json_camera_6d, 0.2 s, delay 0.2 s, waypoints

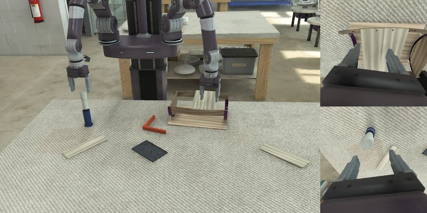R -402 -89 1514, 4 89 46, 98 6 -20, 78. L 255 -44 1538, 4 88 47, -92 -15 36, 68. Base. Camera 841, -4 -88 -46
{"right": {"position": [-0.402, -0.089, 1.514], "rotation": [0.201, -0.461, 0.864, 0.979, 0.061, -0.195], "gripper": 0.078}, "left": {"position": [0.255, -0.044, 1.538], "rotation": [-0.384, 0.445, -0.809, -0.923, -0.151, 0.355], "gripper": 0.068}, "base": [0.000, 0.000, 0.000]}

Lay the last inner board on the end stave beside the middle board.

{"right": {"position": [-0.374, -0.038, 1.484], "rotation": [0.370, -0.444, 0.816, 0.928, 0.138, -0.345], "gripper": 0.078}, "left": {"position": [0.229, -0.058, 1.522], "rotation": [-0.840, 0.287, -0.460, -0.540, -0.374, 0.754], "gripper": 0.068}, "base": [0.000, -0.001, -0.001]}
